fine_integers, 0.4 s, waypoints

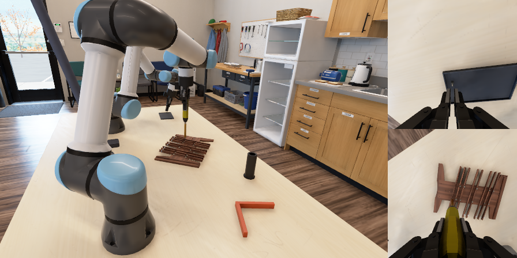R 423 98 217, 0 -1 -100, -50 -87 0, 28. L 474 635 47, -26 7 -96, -26 -96 0, 6. Camera 39 -926 521, 36 85 -37, 92 -38 3
42278,9775,21693,30278,-8122,106,2849,47355,63491,4719,-30455,4089,4243,601

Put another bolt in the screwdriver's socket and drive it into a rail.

42282,9832,21087,30280,-8124,107,1877,47353,63501,4725,-30455,4089,4242,801
